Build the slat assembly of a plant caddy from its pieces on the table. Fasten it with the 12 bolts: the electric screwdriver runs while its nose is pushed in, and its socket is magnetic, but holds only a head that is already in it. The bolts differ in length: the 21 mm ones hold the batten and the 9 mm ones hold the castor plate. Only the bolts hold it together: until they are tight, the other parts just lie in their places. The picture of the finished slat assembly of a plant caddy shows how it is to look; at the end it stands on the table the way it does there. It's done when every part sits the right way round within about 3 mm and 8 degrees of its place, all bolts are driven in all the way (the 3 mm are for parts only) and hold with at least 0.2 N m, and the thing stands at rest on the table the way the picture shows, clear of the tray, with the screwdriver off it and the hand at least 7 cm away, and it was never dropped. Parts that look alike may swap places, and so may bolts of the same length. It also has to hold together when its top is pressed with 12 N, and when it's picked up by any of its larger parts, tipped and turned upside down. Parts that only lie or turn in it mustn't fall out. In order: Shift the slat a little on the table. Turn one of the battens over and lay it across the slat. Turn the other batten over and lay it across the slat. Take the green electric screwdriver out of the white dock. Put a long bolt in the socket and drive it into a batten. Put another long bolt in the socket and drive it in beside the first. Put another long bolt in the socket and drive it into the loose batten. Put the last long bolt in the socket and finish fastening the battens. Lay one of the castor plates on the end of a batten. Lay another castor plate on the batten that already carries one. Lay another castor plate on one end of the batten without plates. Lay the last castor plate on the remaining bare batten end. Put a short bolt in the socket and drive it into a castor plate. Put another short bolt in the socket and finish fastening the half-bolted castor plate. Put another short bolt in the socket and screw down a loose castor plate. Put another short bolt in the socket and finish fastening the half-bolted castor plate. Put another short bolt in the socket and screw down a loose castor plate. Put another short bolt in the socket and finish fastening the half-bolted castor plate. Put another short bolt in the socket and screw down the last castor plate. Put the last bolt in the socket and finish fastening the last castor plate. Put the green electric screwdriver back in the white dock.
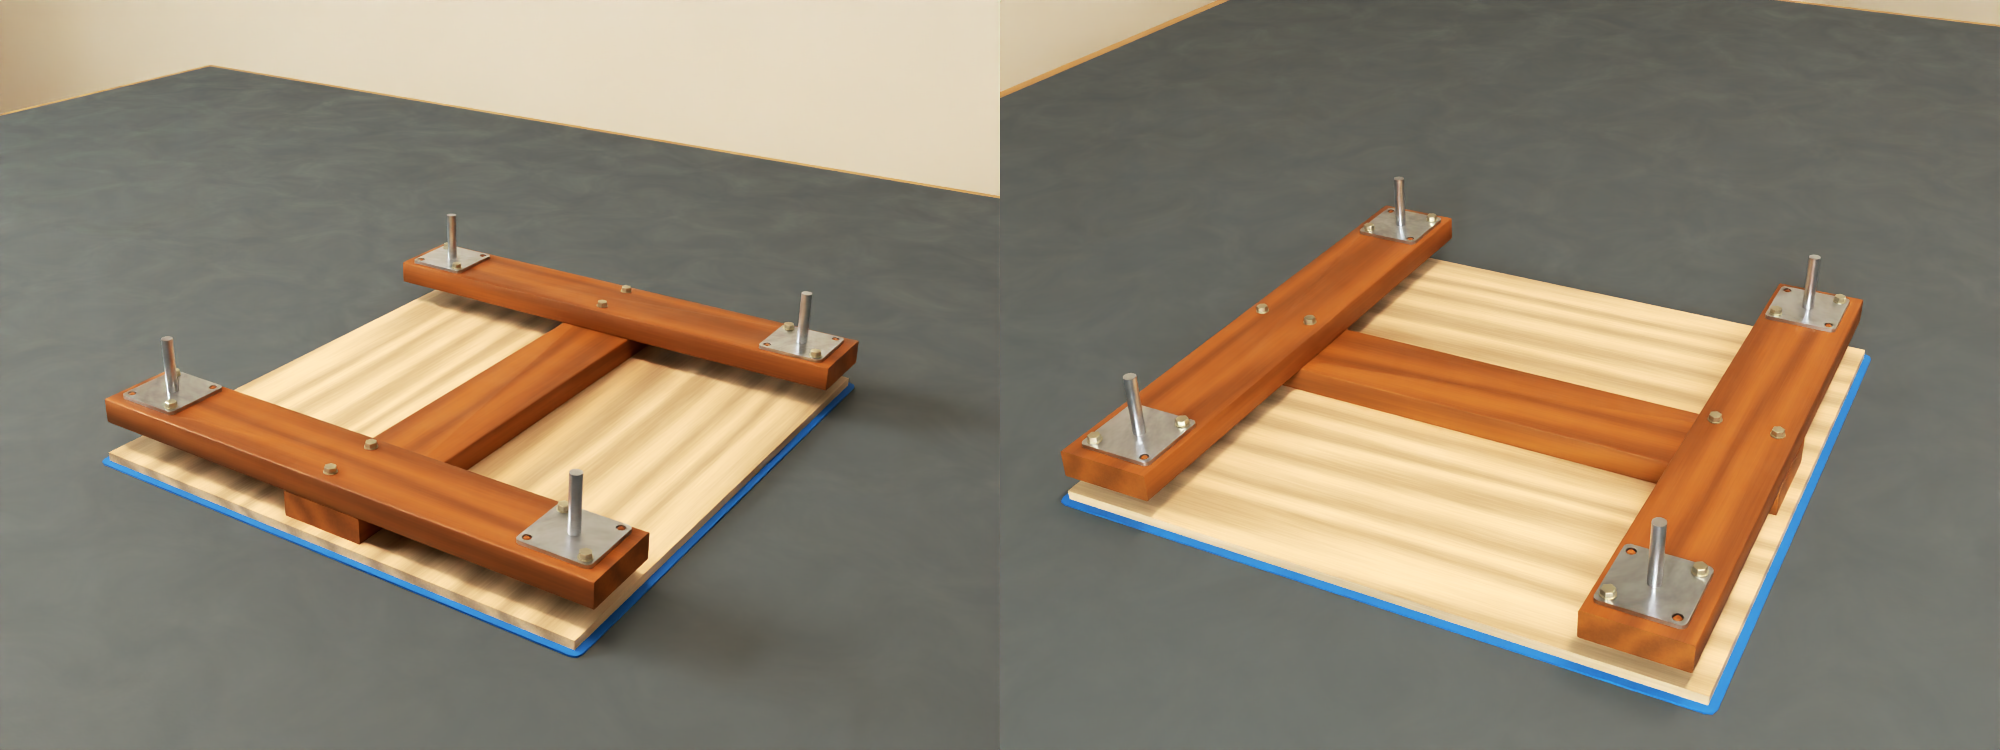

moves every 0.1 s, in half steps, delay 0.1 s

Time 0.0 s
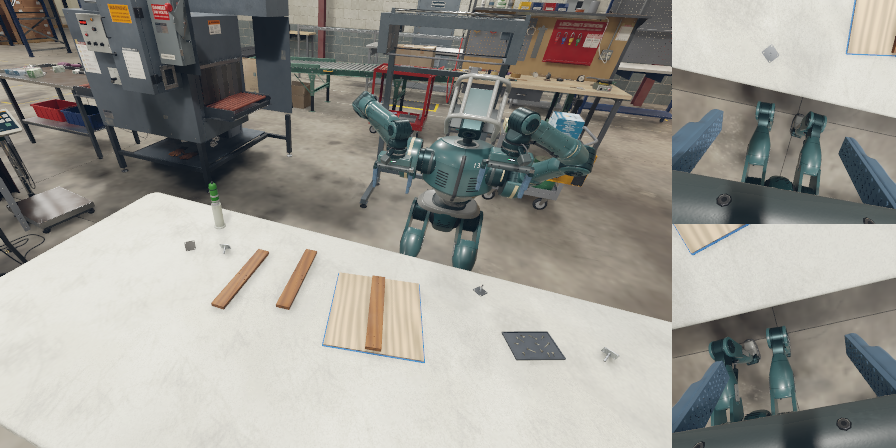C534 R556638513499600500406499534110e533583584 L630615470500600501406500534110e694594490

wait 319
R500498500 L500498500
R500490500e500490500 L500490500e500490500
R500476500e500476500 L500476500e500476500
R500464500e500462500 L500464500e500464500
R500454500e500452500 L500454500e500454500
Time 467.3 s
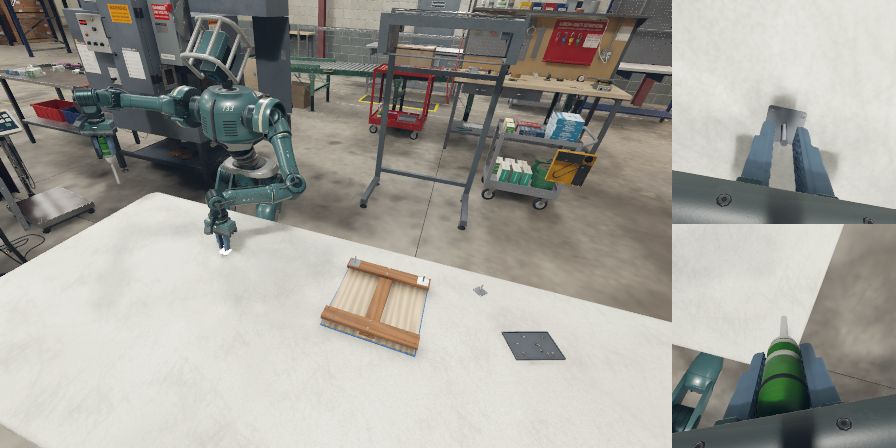C534 R277635561499600500402499482031e254600630 L400704500500600501407500536019e464653538

hold
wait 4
L500500500500500500482
hold
hold
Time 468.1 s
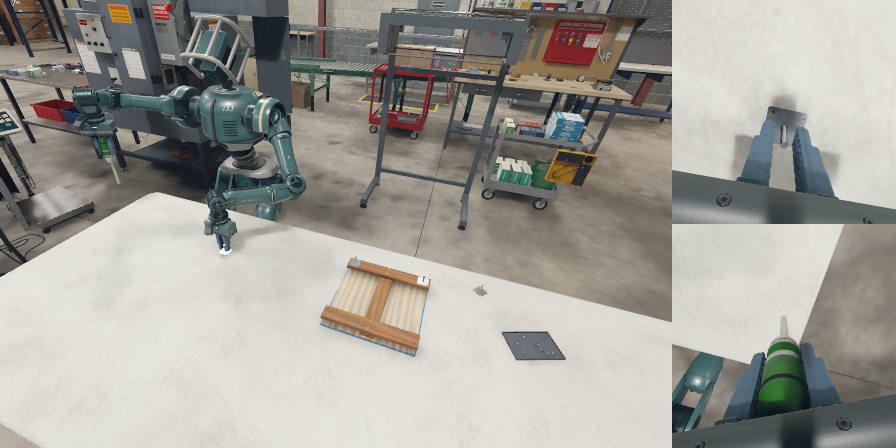C534 R277635561499600500402499482031e254600630 L400704500500600501407500536012e464653539

hold
hold
hold
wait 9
L500490500
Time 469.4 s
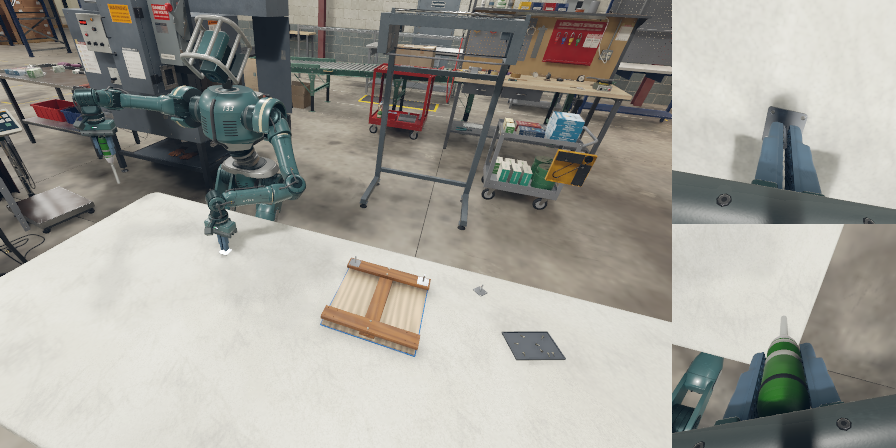C534 R277635561499600500402499482031e254600630 L400704500500600501407500536005e464653539

L498470500
L494454496500508500500
L489448493500528500500e494474477
L483450490500544500500
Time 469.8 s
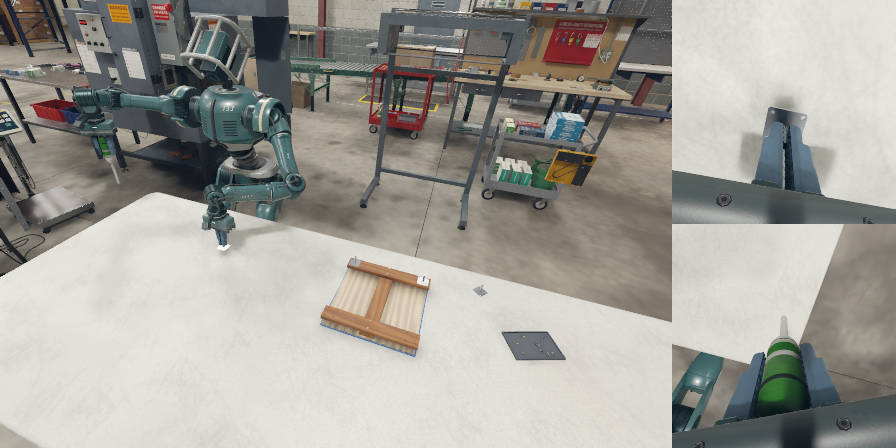C534 R277635561499600500402499482031e254600630 L399695499500600500411500545005e464650536

L479452484500554500500
L475456482500560500500
L475462482500560500500
L475470482500558500500
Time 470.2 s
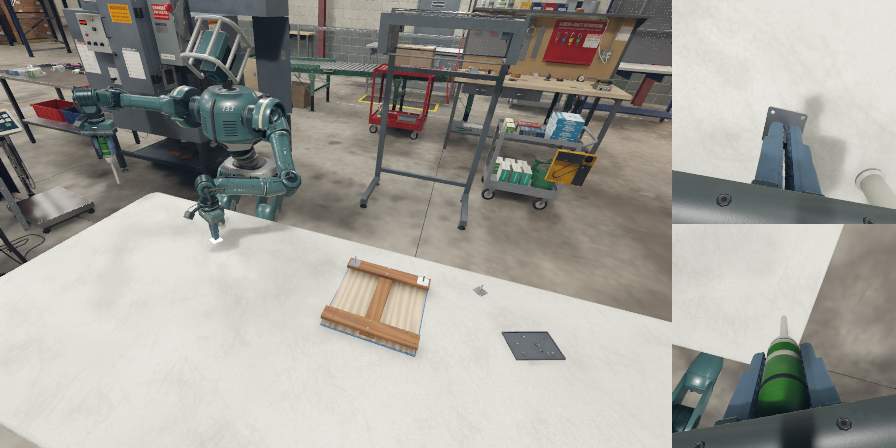C534 R277635561499600500402499482031e254600630 L394686495500600500438500579005e459644530

L477480482500560500500
L479488482500560500500
L477494484500560500500
L475496482500560500500
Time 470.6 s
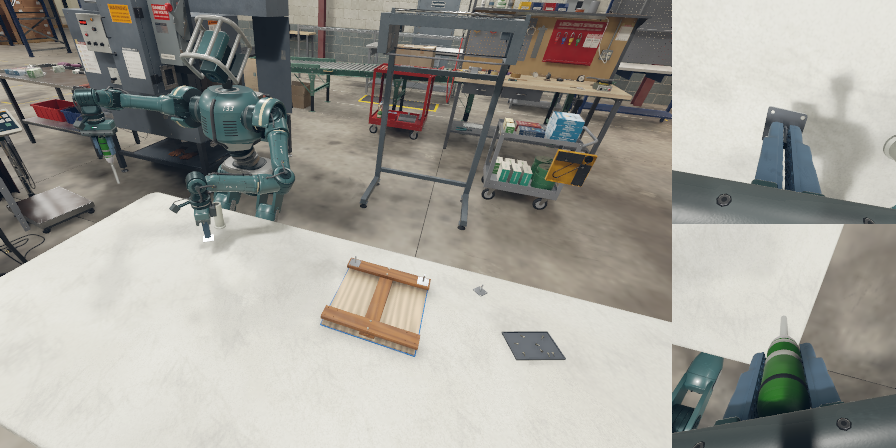C534 R277635561499600500402499482031e254600630 L388683492500600501480499598005e454639526

L475498482498560500500
L475496482498560502500
L477496482500560500500
L475496482500560500500
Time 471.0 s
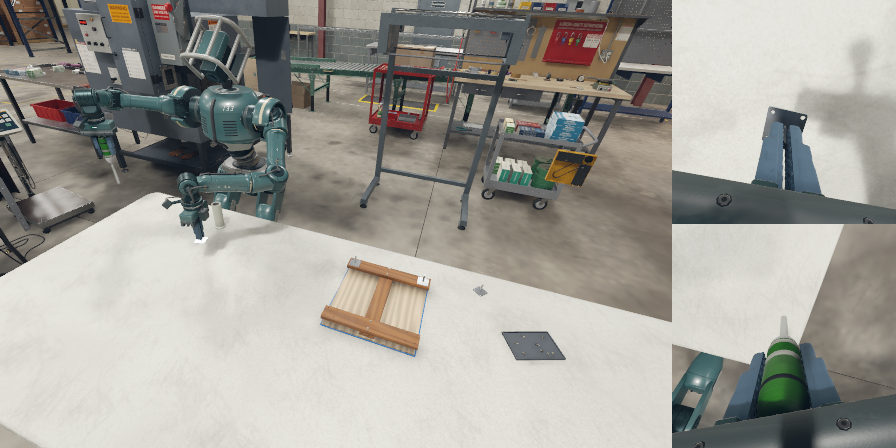C534 R277635561499600500402499482031e254600630 L383682487500600500526500596005e448636524

L475496482500558500500
L475496482500560500500
L475496484500560500500
L477496484500560502500
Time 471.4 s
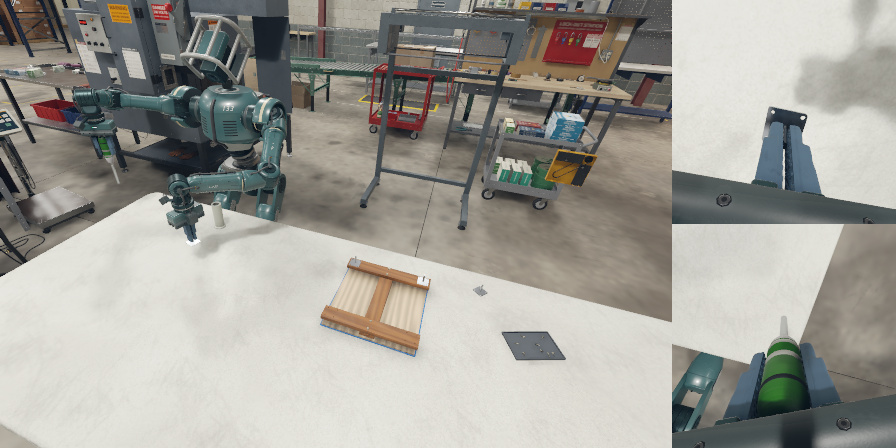C534 R277635561499600500402499482031e254600630 L377681483501600501567499575005e441633522

L477494484498560502500
L477494482498560500500
L475496482500560500500
L475498482500560500500
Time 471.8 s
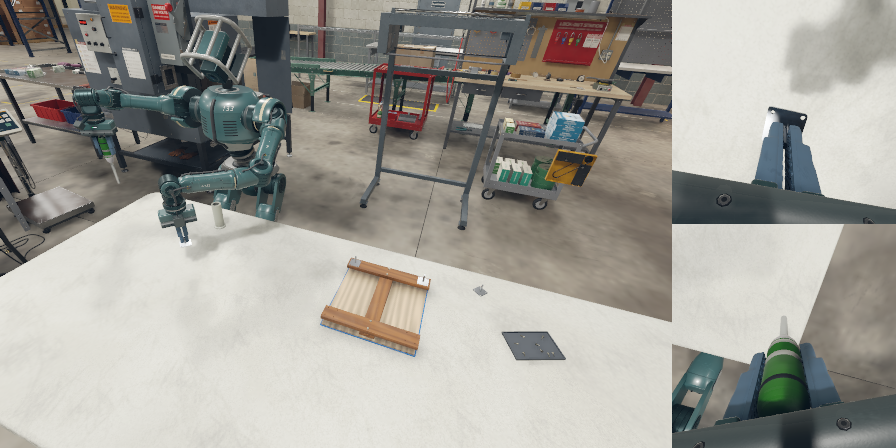C534 R277635561499600500402499482031e254600630 L372680480500600501593500537005e434629521

L475496482498560500500
L477496484500560500500
L475494484500560500500
L477496484500556500500
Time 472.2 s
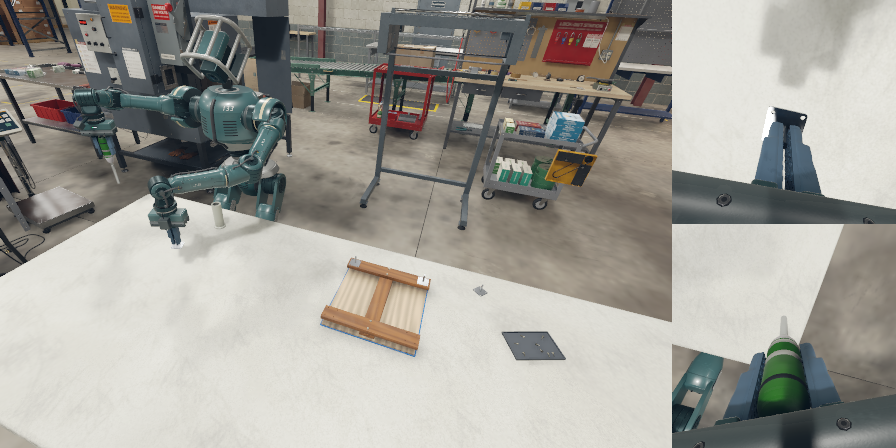C534 R277635561499600500402499482031e254600630 L366679476500600501600500491005e426626521

L481496484498548500500
L487498489498534502500
L495498494500516502500
L498498498500504500500
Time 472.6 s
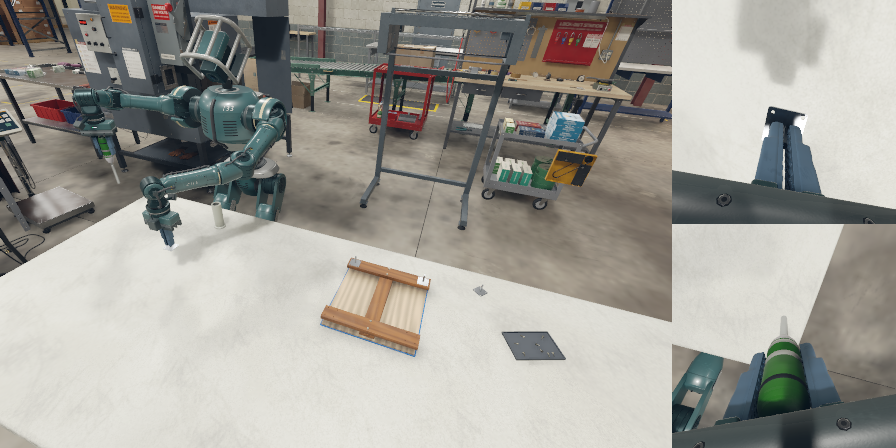C534 R277635561499600500402499482031e254600630 L363679473500600500594500466005e421624522

hold
hold
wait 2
B500502500
B500505500
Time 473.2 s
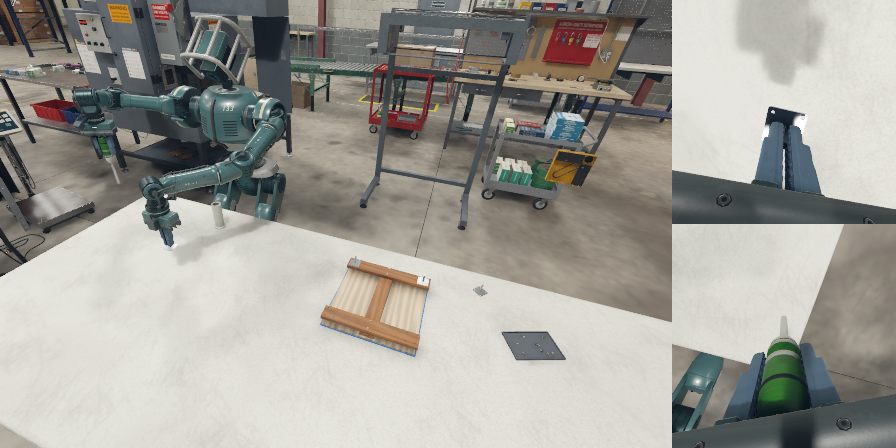C534 R277635561499600500402499482031e255600630 L363679473500600500594500466005e421623522

B500508500
B500510500
B500511500
B500513500
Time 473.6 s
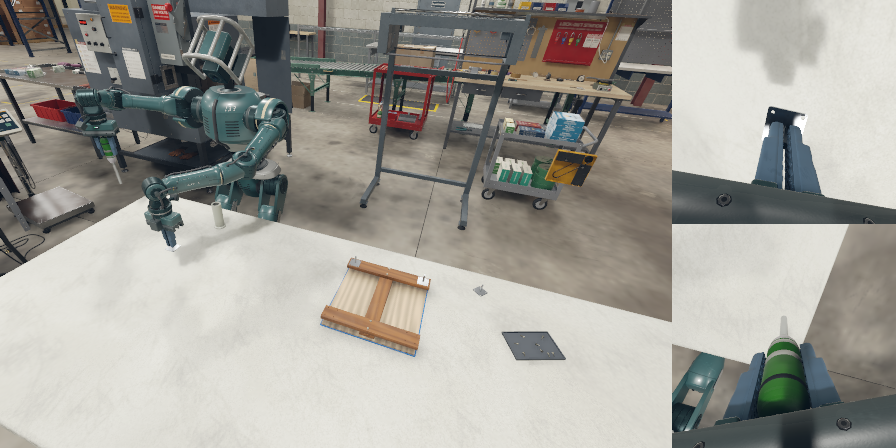C534 R281635559499600500402499482031e259600628 L367679472500600500594500466005e425624520

B500516500
B500518500
L502500500 B500520500
B500522500
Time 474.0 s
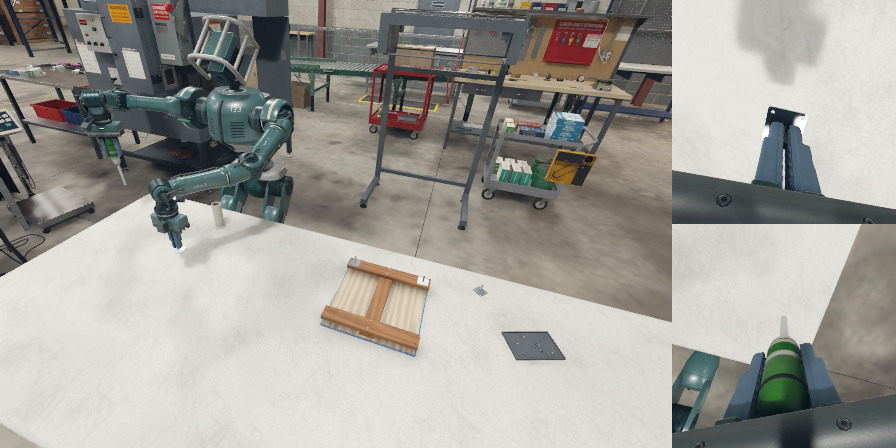C534 R288635557499600500402499482031e266600626 L375679469500600500594500466005e432624518

B500523500
B500525500
B500527500
B500529499
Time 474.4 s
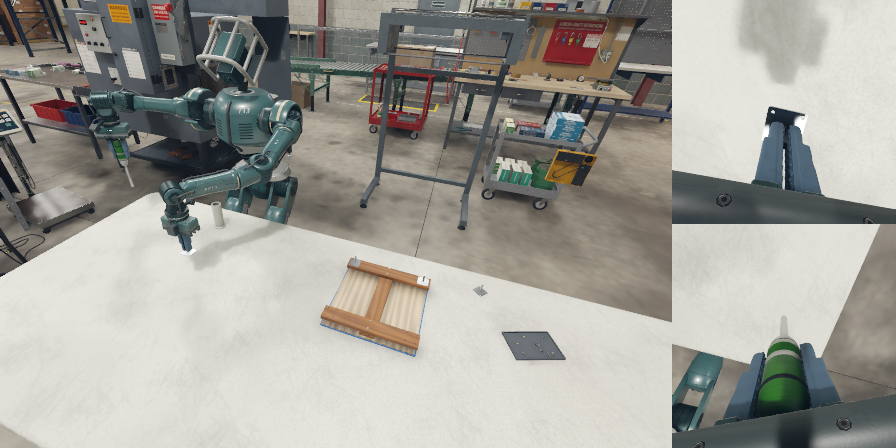C534 R297635554499600500402499482031e277600622 L384679466500600500594500466005e443624514

B500531499
B500532500
B500533500
B500534500
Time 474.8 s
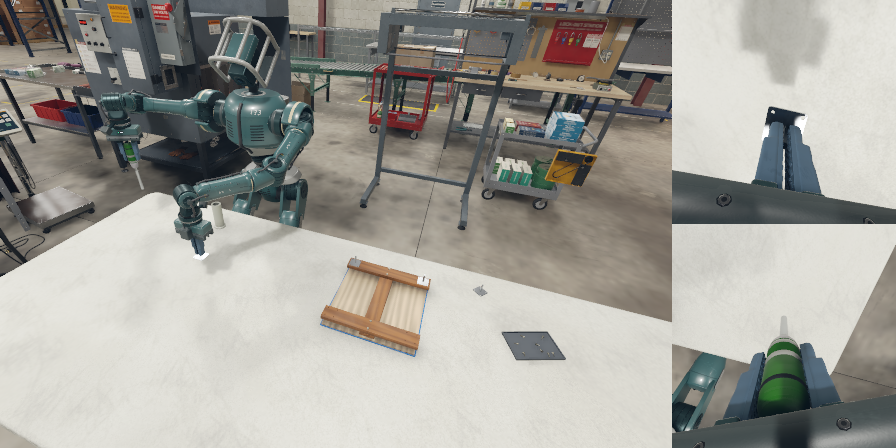C534 R310635549499600500402499482031e290600617 L397679461500600500594500466005e456624509

B500535500
B500536500
B500537500
B500538500
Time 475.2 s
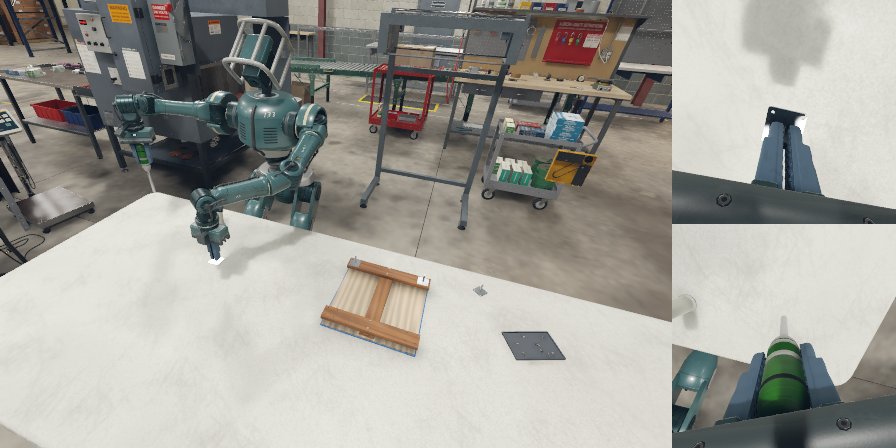C534 R325635544499600500402499482031e305600612 L412679456500600500594500466005e471624503

B500538500
B500539500
B500539500
B500539499
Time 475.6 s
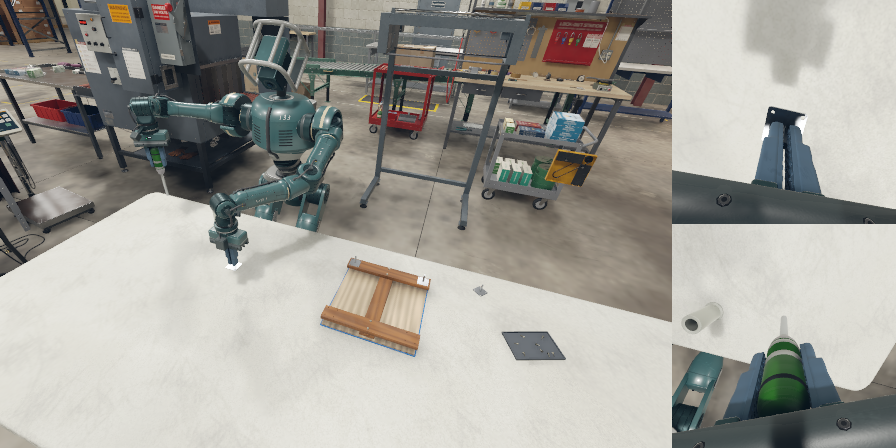C534 R344635537499600500402499482031e322600606 L430679449500600500594500466005e488624497

B500539499
B500539500
B500539500
B500539500
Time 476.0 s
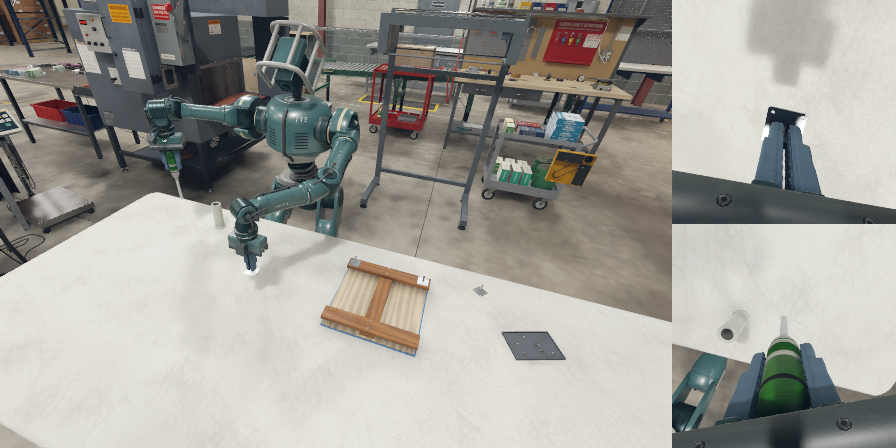C534 R358635532499600500402499483031e338600600 L444679444500600500594500466005e504624491

B500538500
B500538500
B501537500
B501536500
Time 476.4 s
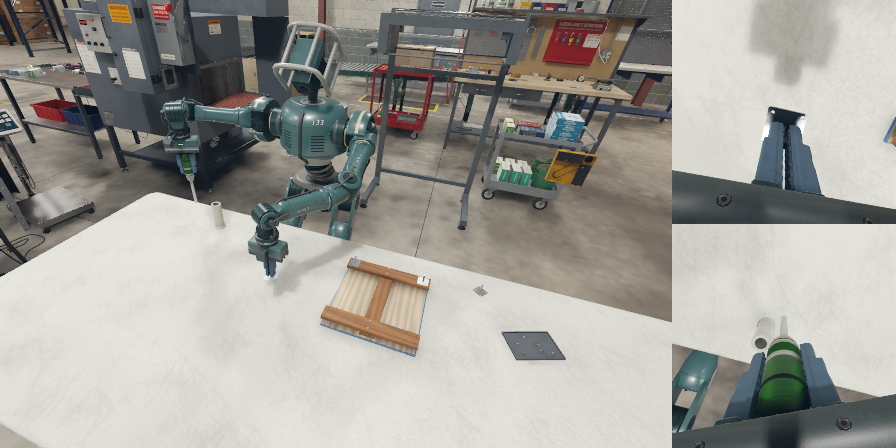C534 R374635526499600500402499483031e354600594 L460679438500600500594500465005e520624485

B500534500
B500534499
B500533499
B500531500
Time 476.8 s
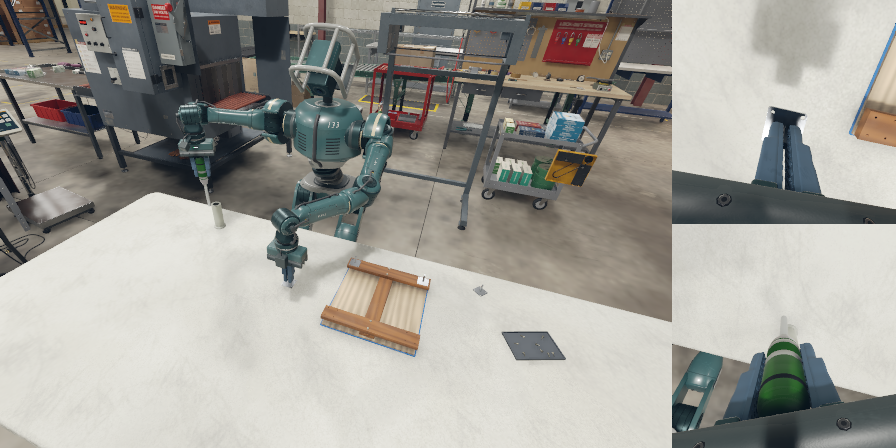C534 R388635521499600500402499483031e368600589 L474679433500600500594500465005e534624480

B500529500
B500528500
B500526500
B500525500
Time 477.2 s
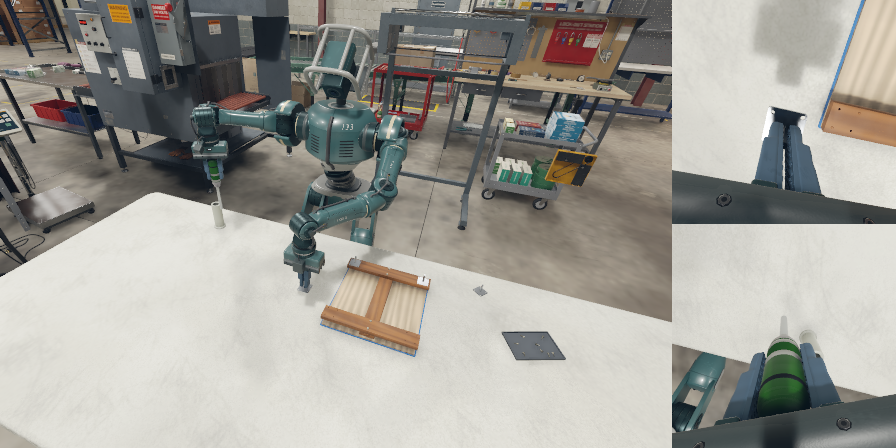C534 R402635516499600500402499483031e380600585 L488679428500600500594500465005e546624476

B500523500
B500521500
B500519500
B500517500
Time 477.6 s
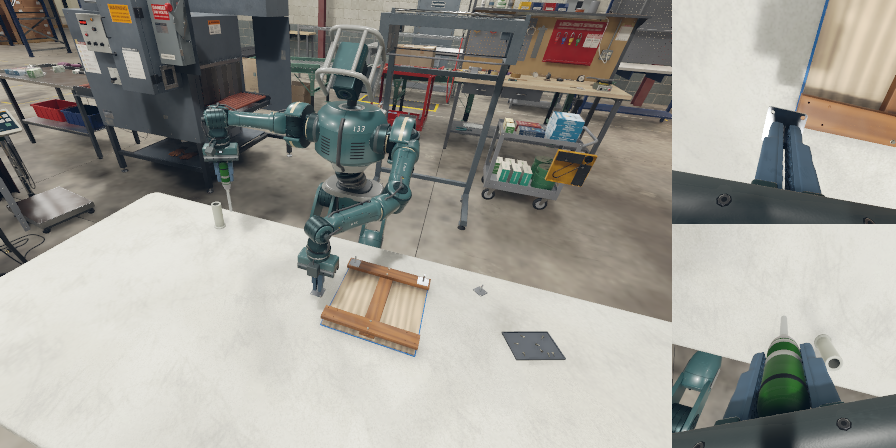C534 R410635513499600500402499483031e389600582 L496679425500600500594500465005e555624473

B500515500
B500512500
B500510500
B500508500
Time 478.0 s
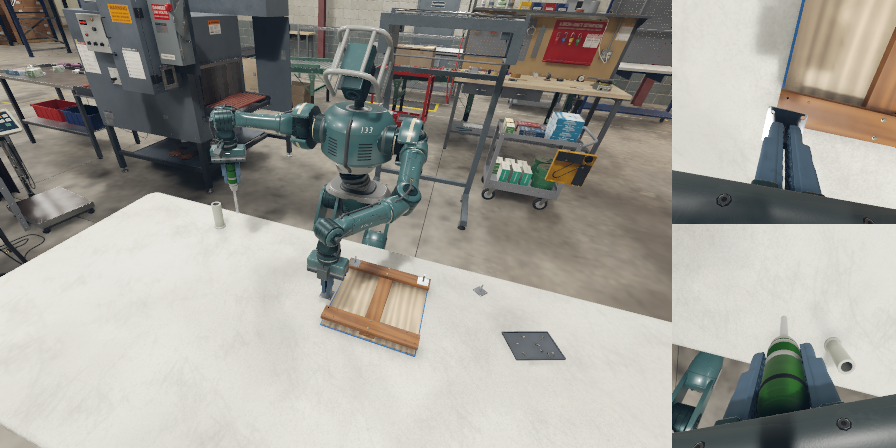C534 R416635511499600500402499483031e394600580 L502679423500600500594500465005e560624471

B500506500
B500504500
hold
hold
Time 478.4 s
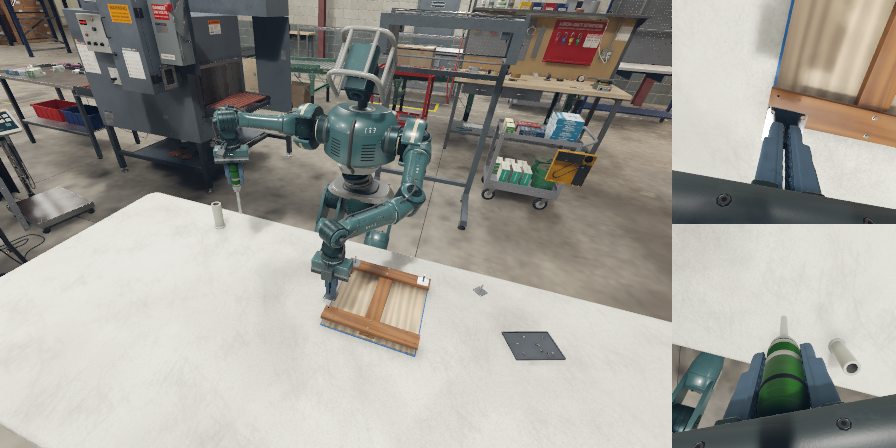C534 R418635510499600500402499483031e396600579 L504679422500600500594500465005e562624470

hold
hold
hold
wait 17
L500508500
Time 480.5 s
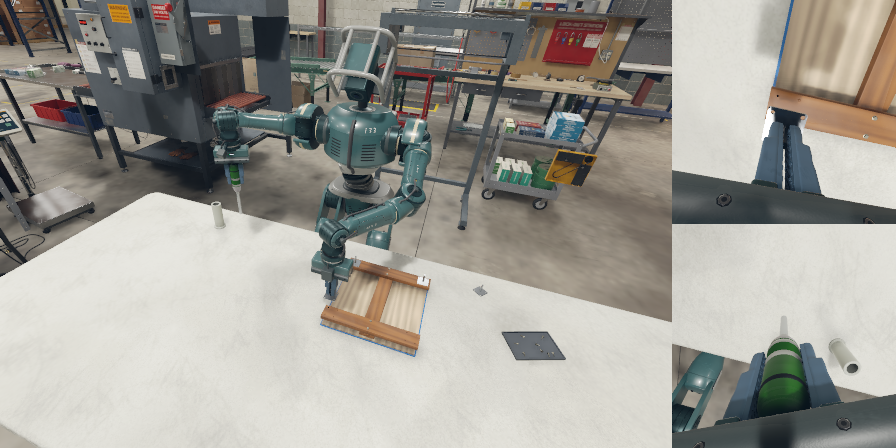C534 R418635510499600500402499483031e396600579 L504679422500600500594500465005e562624470

L502524500
L504538502
L504546500
L502544500
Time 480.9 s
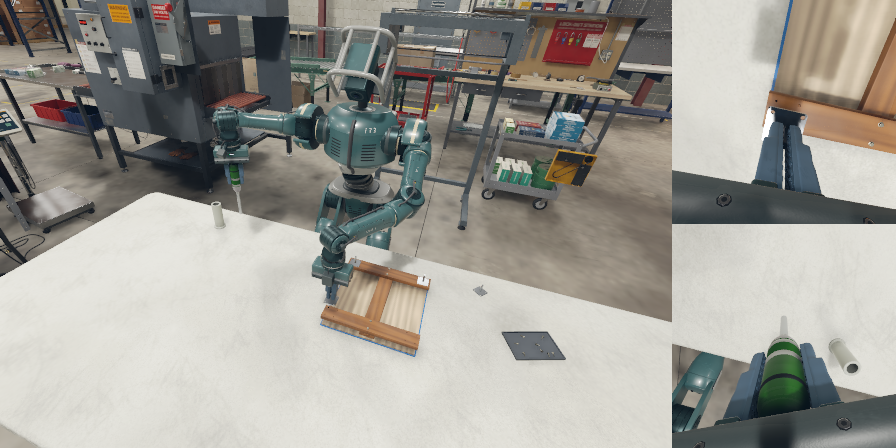C534 R418635510499600500402499483031e396600579 L505686422500600500594500465005e562627471

L502532500
L502524500
L500520500
L500516500
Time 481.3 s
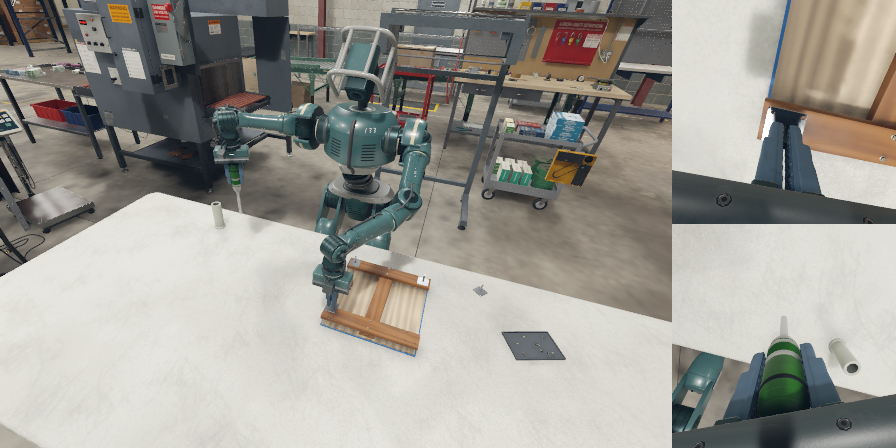C534 R418635510499600500402499483031e396600579 L505693422500600500594500465005e560630472

hold
hold
hold
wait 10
L498504498
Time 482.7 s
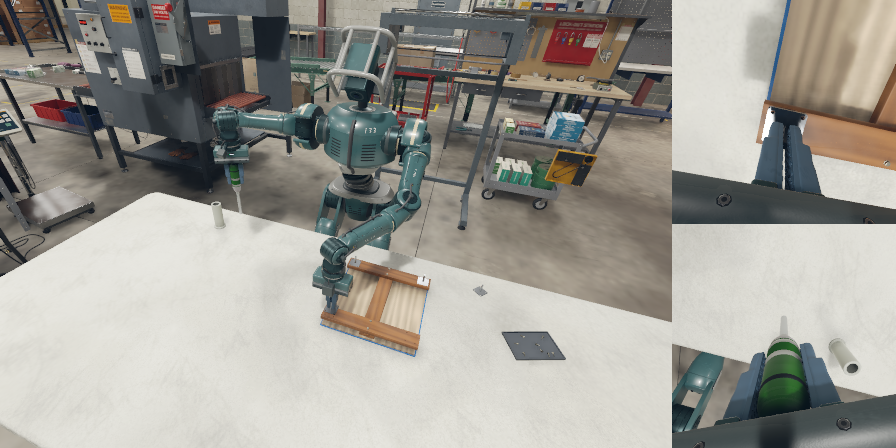C534 R418635510499600500402499483031e396600579 L505694422500600500594500465005e560630472

L499508494
L499508494
L498506496
L498506498
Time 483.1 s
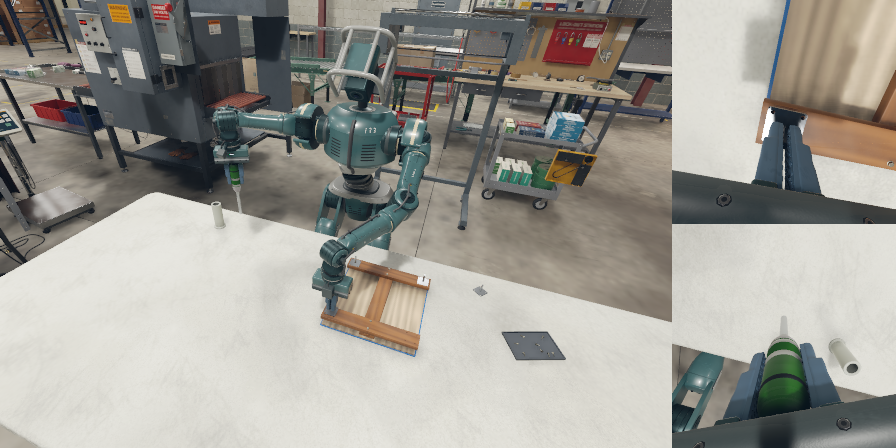C534 R418635510499600500402499483031e396600579 L505695421500600500594500465005e558630473

L500506500
hold
hold
hold
